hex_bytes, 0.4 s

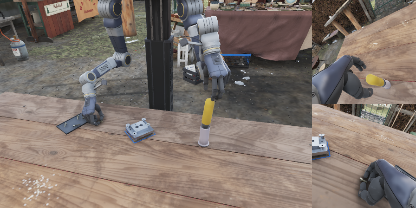R -307 665 885, 38 92 -10, -26 0 -97, 5, tips 18 32 106, 18 61 108, 6 43 74, -10 41 66, -22 39 59. L 188 407 713, -4 100 3, -26 -4 97, 60, tips 15 -10 125, 24 -84 125, 7 -84 125, -10 -40 66, -21 -39 60. Base. Camera 662, -2 54 84, 100 4 0

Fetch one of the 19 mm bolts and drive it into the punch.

800800800800800800F118008008008008008008008008008008008008008008007F17779D481C82E800618800800800800800800800800800800800800800800800800800800
